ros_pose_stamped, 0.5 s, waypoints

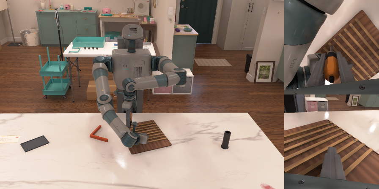R 592 48 790, -76 46 -46, 52 86 0, 0. L 616 -58 907, 0 0 -100, -94 35 0, 27. Base. Camera 1933 -155 1775, -88 12 -45, 12 99 3
right_pose: {position: {x: 0.5919, y: 0.0480, z: 0.7905}, orientation: {x: -0.228, y: -0.823, z: -0.139, w: 0.501}}
right_gripper: {position: 0.0000}
left_pose: {position: {x: 0.6158, y: -0.0582, z: 0.9069}, orientation: {x: -0.568, y: 0.823, z: 0.000, w: 0.000}}
left_gripper: {position: 0.0268}
base: {forward: 0.0000, left: 0.0000, turn_left: 0.000}

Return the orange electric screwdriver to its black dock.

right_pose: {position: {x: 0.5926, y: 0.0479, z: 0.7866}, orientation: {x: -0.230, y: -0.825, z: -0.137, w: 0.498}}
left_pose: {position: {x: 0.6165, y: -0.0573, z: 0.9251}, orientation: {x: -0.568, y: 0.823, z: 0.001, w: 0.001}}
left_gripper: {position: 0.0168}
base: {forward: 0.0000, left: 0.0001, turn_left: 0.000}
